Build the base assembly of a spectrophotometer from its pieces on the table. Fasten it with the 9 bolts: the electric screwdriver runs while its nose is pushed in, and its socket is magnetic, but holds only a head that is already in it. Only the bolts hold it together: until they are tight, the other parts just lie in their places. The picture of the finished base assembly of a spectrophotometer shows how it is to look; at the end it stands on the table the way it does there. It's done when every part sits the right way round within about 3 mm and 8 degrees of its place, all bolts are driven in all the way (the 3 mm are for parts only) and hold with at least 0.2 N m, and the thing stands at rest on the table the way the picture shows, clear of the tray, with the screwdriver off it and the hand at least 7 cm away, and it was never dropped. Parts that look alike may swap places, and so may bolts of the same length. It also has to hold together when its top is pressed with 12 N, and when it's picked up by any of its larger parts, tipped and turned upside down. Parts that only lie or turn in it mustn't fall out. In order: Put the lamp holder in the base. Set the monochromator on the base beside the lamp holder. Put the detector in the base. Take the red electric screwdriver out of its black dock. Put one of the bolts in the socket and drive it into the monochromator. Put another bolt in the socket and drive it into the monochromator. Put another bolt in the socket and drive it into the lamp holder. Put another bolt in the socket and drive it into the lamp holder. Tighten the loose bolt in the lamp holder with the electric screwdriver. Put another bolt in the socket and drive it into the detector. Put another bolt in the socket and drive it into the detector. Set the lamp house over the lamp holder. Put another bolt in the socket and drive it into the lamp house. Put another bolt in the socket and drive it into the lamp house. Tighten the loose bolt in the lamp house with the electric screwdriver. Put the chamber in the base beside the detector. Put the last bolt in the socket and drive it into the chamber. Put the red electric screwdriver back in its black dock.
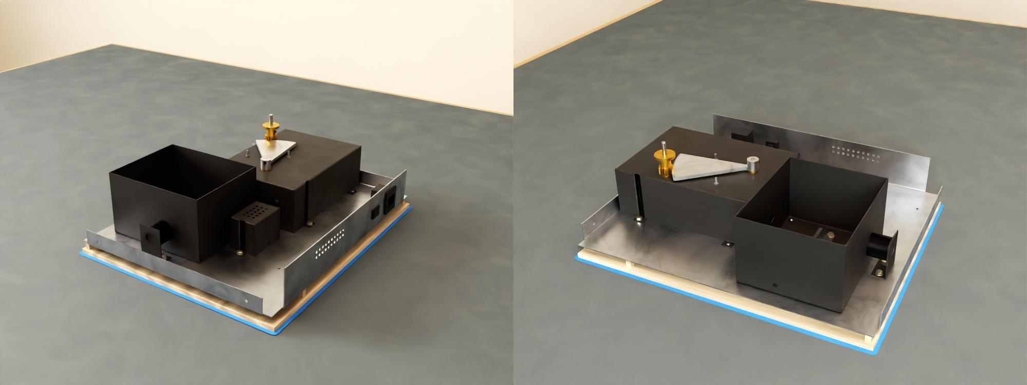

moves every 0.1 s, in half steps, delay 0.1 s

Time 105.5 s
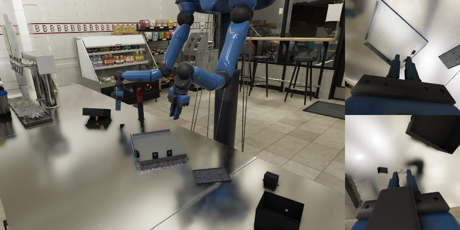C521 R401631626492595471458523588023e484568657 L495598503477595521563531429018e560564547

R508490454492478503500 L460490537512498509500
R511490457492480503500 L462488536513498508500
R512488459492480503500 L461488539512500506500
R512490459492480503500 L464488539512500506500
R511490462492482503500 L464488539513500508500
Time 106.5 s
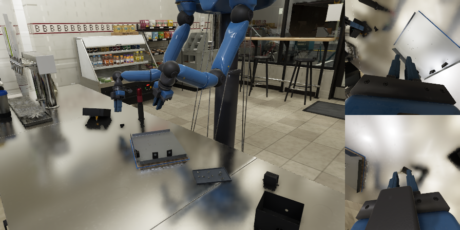C521 R407625604500591458428529562023e483568652 L475591525466584543558554440018e554562549

R516488461492482503500 L473486540514500502500
R516488458492480503500 L476488538512500503500
R521488457491478504500 L478496531510500503500
R522486456491476504500 L486508521
R526484451489474506500 L491514514
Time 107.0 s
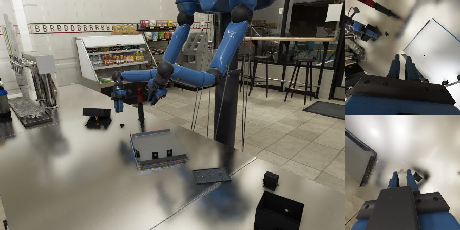C521 R412622592506587451416531544023e483567649 L468590534465579551557561445018e551561551

R530482443488472507500 L492518513
R538478437486468505500 L491518512
R545472429485462506500 L493516510
R554470422480458507500 L494514509
R559468419479456508500 L498508507
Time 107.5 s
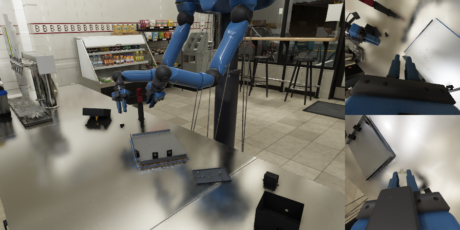C521 R423616573519580444405528509023e483566643 L466594537465579551557561445018e551562553

R565468419477454509500 L500502503
R570468423476454508500
R574468428476454508500
R579466432475454506500
R582468436476456505500
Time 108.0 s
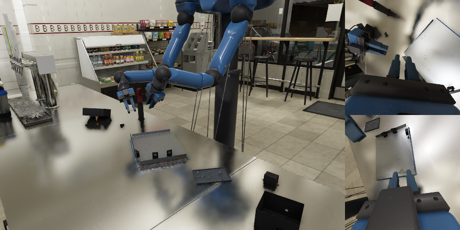C521 R441608554536571440408518466023e484565637 L466595537465579551557561445018e551562553

R585470444476456505500
R579478459481462502500
R564490475490472497500
R540498487496482495500
R516500495
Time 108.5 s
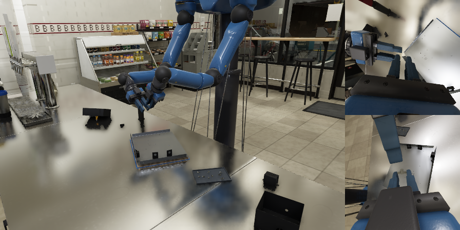C521 R461602542556562445425509434023e486563630 L466595537465579551557561445018e551562553

hold
R500498503500500500500
hold
hold
hold
L500500500
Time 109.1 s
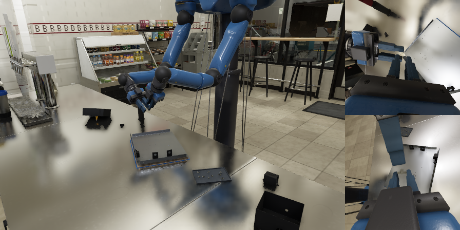C521 R462602542557562446426509433023e486562629 L466595537465579551557561445018e551562553

R500500500
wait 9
L500504503
L496508505500498503500
L492510509
L491512512
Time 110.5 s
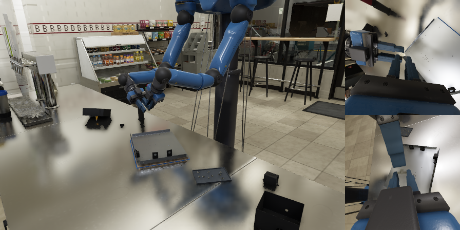C521 R462602542557562446426509433023e486562629 L465596539463578550557561446018e551562554

L493512510
L496512508
L496508505
L496506505
L498504504
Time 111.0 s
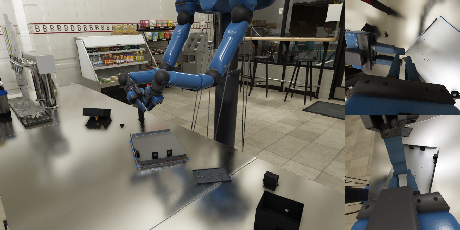C521 R462602542557562446426509433023e486562629 L463599541463578550557562446018e551563555

L500504503
hold
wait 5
L500500500500498500482
hold
hold
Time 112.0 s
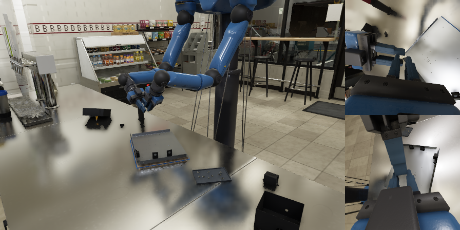C521 R462603542557562446426509433023e486562629 L463599541463578550557562446017e551563555

L501502502
hold
hold
hold
hold
hold
R500498500500500500514
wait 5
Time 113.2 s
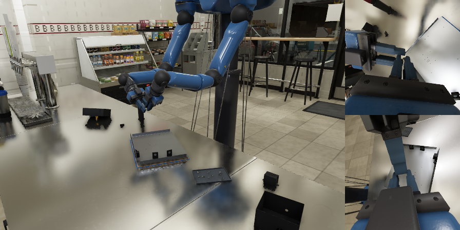C521 R462603542557562446426509433023e486562629 L463599541463578550557562446011e551563555

hold
hold
hold
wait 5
R498498501
R497494502
